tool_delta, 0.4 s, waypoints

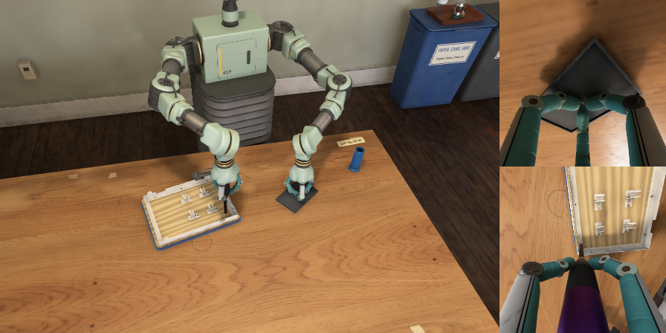R -67 998 814, -2 100 2, 19 -2 98, 24, tips 0 -22 144, 16 8 144, -17 8 144. L 210 1161 934, 0 98 -21, 86 10 50, 11, tips 0 13 132, 12 -7 132, -12 -7 132. Base. Camera 1165, 1 73 68, 100 -2 0

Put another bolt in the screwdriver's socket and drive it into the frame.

R500500499500500500485t502525485i469479472m522486485 L501501503500500500489t500493497i492505496m509505495 B500500500
